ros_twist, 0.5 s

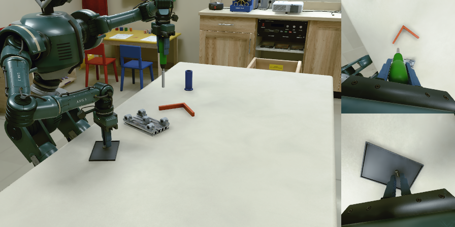R 358 -170 24, 0 0 -100, -84 54 0, 12. L 429 228 295, -1 0 -100, 87 -50 -1, 36. Base. Camera 1052 -1245 682, -34 85 -39, 93 37 -1

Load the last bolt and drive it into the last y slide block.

right_twist: {linear: {x: 0.000, y: 0.000, z: -0.015}, angular: {x: 0.00, y: 0.00, z: 0.01}}
right_gripper: {position: 0.012}
left_twist: {linear: {x: 0.000, y: 0.000, z: 0.000}, angular: {x: 0.00, y: 0.00, z: 0.00}}
left_gripper: {position: 0.026}
cmd_vel: {linear: {x: 0.000, y: 0.000}, angular: {z: 0.000}}
